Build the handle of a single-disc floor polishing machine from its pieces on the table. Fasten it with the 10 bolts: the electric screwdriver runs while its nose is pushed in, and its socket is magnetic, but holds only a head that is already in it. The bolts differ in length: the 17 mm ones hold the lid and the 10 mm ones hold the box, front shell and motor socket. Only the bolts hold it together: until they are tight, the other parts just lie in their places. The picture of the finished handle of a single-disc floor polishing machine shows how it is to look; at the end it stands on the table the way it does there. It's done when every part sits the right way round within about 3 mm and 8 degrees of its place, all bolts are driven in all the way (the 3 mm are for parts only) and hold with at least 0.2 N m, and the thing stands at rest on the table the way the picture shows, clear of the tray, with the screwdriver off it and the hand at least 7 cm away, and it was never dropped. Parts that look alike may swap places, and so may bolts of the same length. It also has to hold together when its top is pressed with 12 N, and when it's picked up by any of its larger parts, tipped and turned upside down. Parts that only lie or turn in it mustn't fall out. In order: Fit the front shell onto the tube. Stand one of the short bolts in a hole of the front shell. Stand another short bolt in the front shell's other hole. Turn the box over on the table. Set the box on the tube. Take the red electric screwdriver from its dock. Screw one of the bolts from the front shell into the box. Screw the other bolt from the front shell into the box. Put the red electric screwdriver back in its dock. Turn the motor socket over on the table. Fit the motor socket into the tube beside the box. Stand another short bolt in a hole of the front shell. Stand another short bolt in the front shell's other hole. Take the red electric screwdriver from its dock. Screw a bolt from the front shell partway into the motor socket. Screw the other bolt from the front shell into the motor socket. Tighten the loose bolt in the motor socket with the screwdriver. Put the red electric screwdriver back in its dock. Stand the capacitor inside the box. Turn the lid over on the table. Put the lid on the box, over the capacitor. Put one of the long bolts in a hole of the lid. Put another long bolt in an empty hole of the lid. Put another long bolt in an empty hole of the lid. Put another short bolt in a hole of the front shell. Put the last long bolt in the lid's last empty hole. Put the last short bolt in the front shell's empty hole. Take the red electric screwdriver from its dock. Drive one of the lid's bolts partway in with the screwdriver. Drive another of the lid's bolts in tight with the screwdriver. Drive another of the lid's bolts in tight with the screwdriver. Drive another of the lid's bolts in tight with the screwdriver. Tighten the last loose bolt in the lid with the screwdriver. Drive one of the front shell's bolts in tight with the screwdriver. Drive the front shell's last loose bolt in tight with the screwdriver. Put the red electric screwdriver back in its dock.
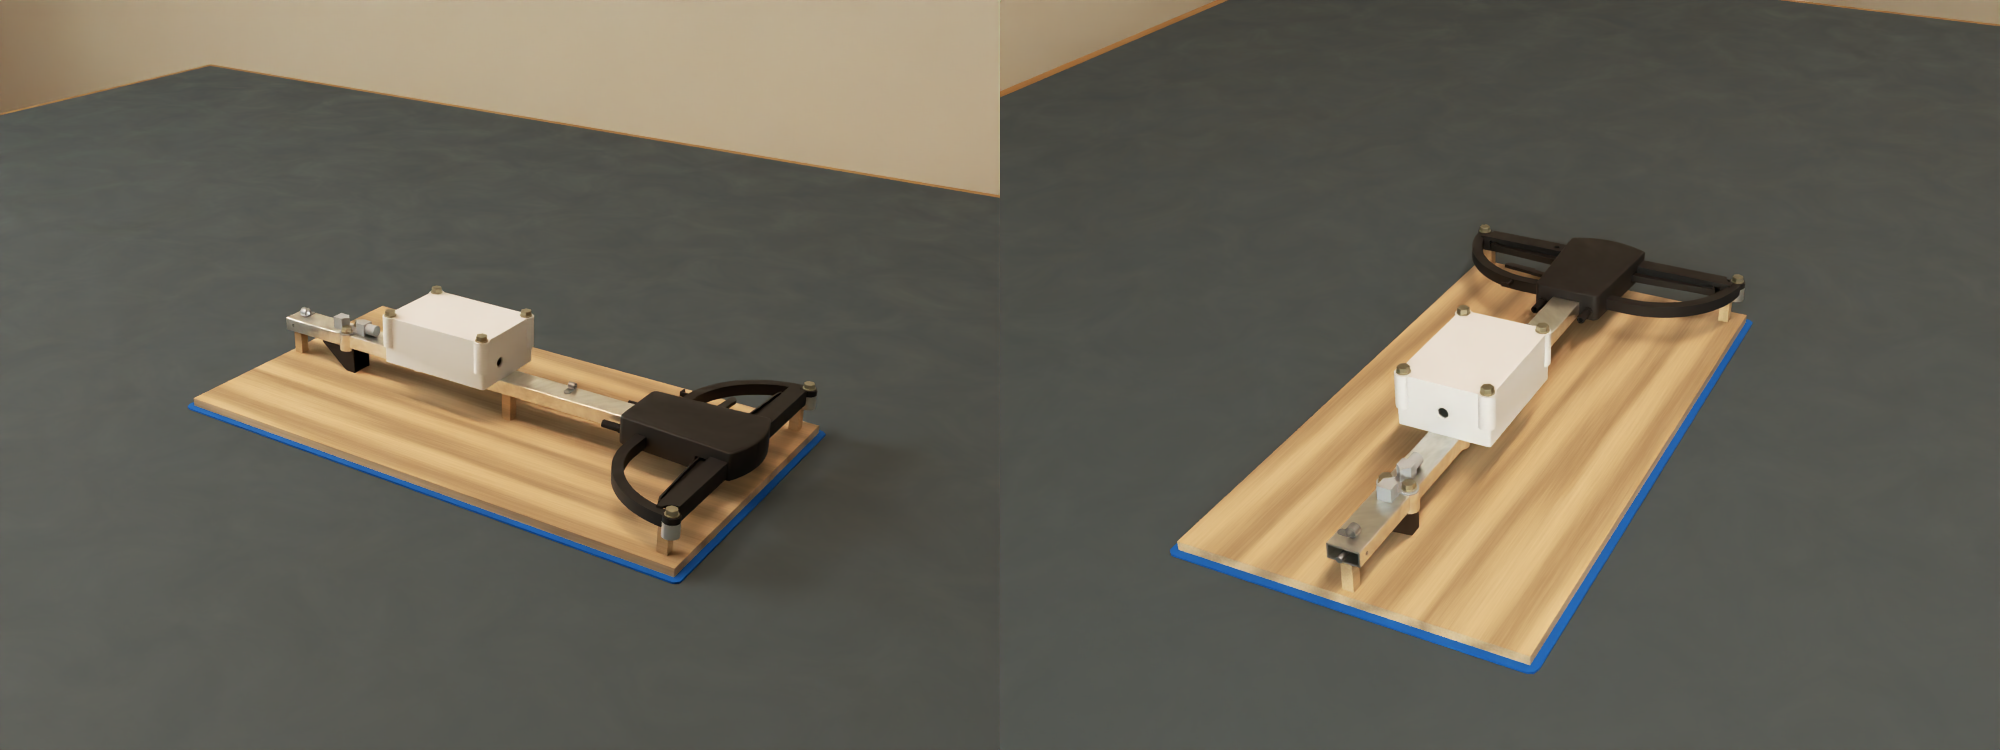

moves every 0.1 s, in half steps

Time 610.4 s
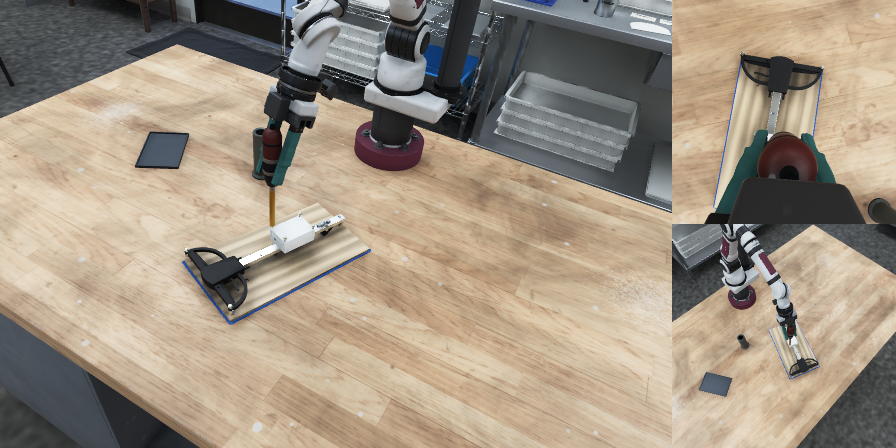C541 R482632425476594475433502574032

R503508501
hold
R501506502
hold
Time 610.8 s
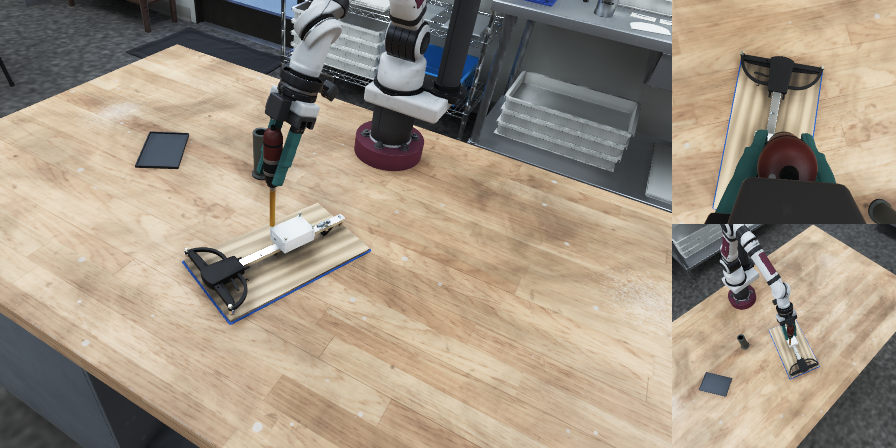C541 R482632425475593474433502574032

R498506501
hold
hold
hold
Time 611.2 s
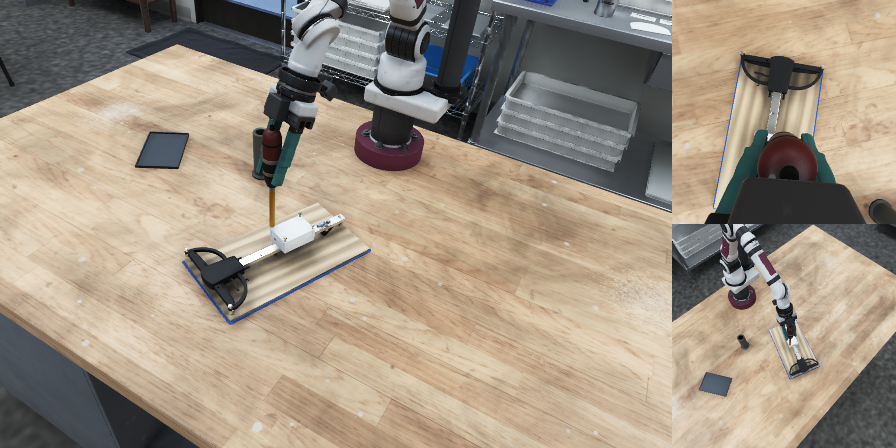C541 R482632425476594474433503574032

hold
hold
R502506499
hold
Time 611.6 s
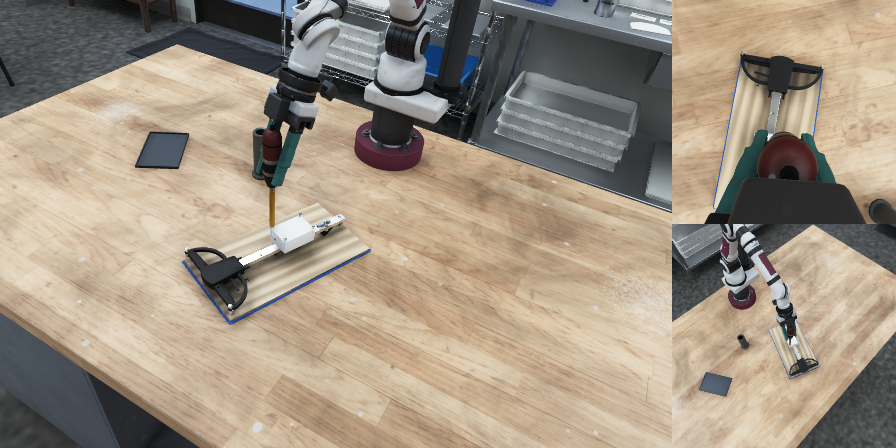C541 R482633425476594475433503574032

R501506502
hold
R500506500
hold
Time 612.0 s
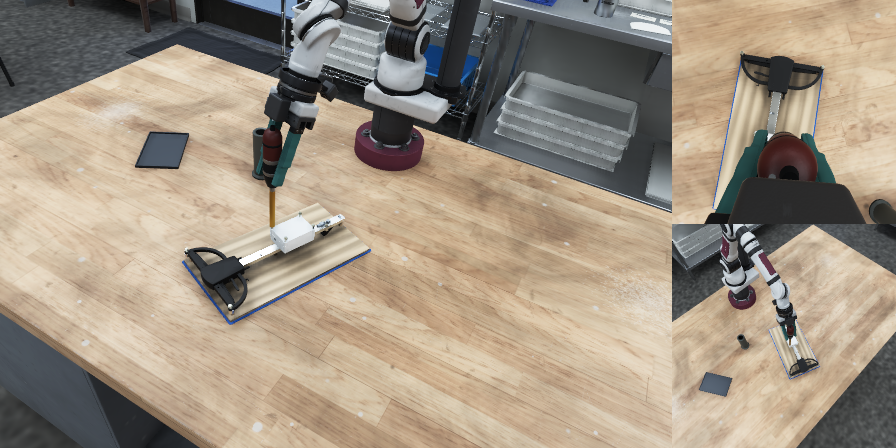C541 R482633425476594474433503574032

hold
hold
hold
R500504500501498497500
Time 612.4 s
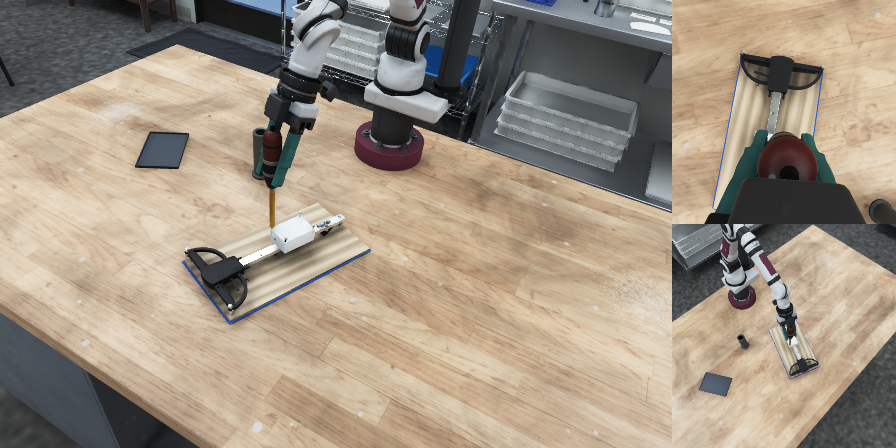C541 R482633425476594475433503574032

R500502500501496497500
R500502500500494500500
R501500502500492500500
R500498500
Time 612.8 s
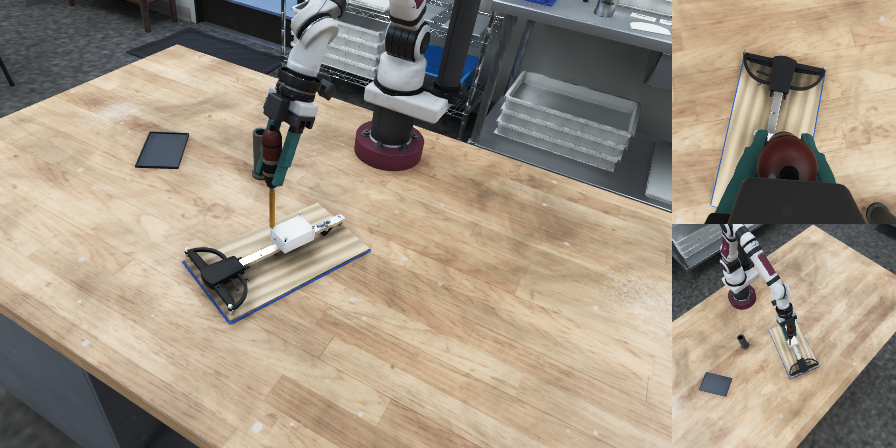C541 R482632425477594473430503571032

hold
R500498500
R501496502
R501494502
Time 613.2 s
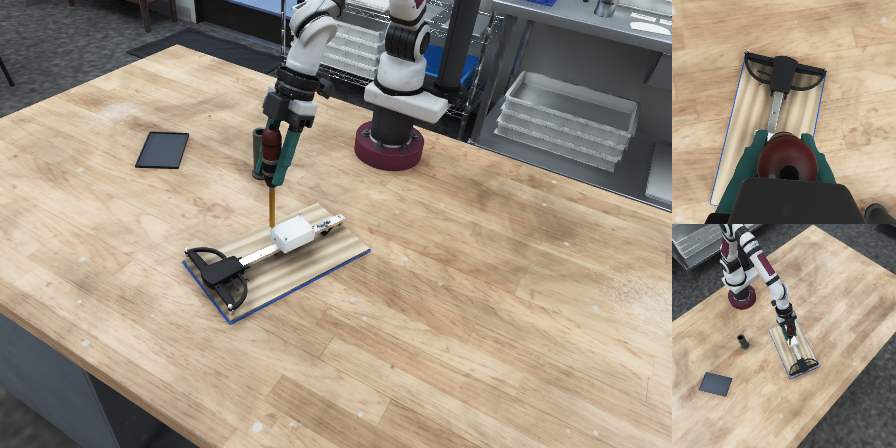C541 R482632425477594473429503570032

R500492500
R500490500
R500492500
R500494500
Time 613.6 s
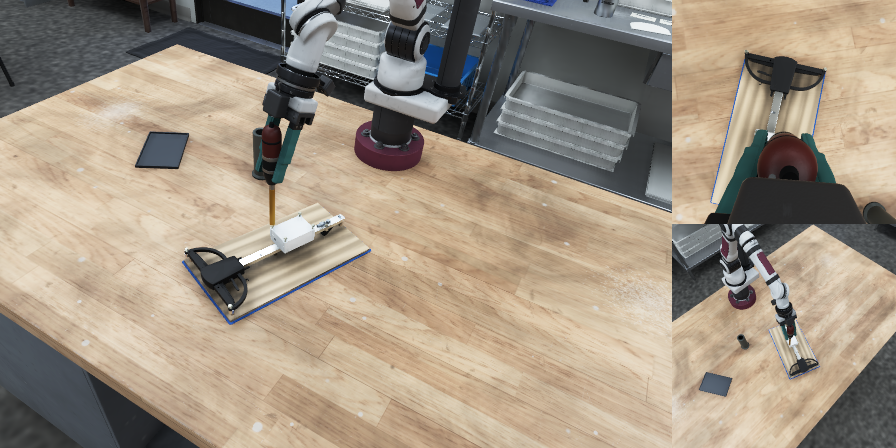C541 R482631425478594474429503570032

R500494500
hold
hold
R500498500
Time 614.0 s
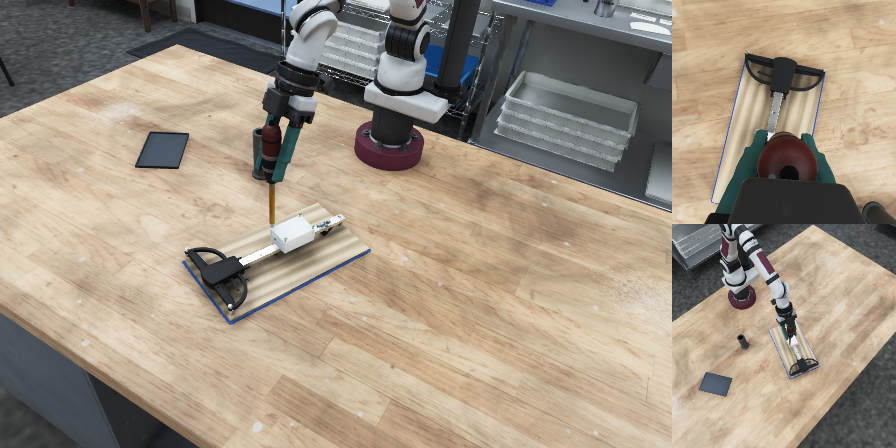C541 R482630425477594474429503570032

hold
hold
hold
hold
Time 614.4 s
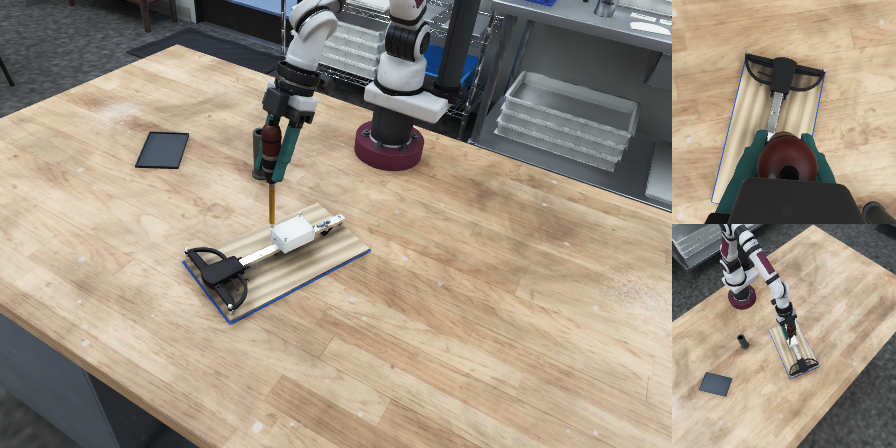C541 R482630425477594474429503570032

hold
hold
hold
hold
